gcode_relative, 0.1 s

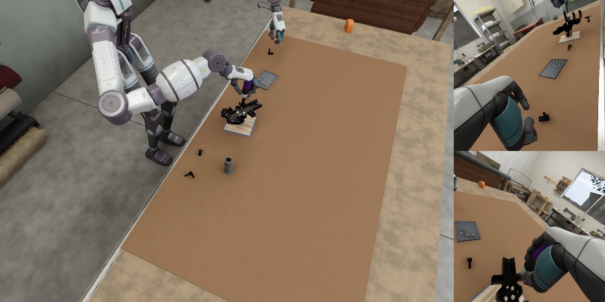R 695 -120 987, 9 8 -99, 87 48 12, 25, tips 21 38 152, 33 83 154, 9 83 153. L 636 522 840, -5 -8 -100, -76 65 -1, 9, tips 25 -37 133, 26 -79 136, 8 -54 93. Base. Camera 1089 -1178 2033, -25 54 -80, 91 42 0

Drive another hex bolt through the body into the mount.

T1 G91 G1 X0.0 Y0.0 Z0.0 A0.0 B0.0 C0.0 S9.9
T2 G91 G1 X-0.4 Y0.2 Z-3.1 A0.7 B-0.8 C-0.1 S9.1
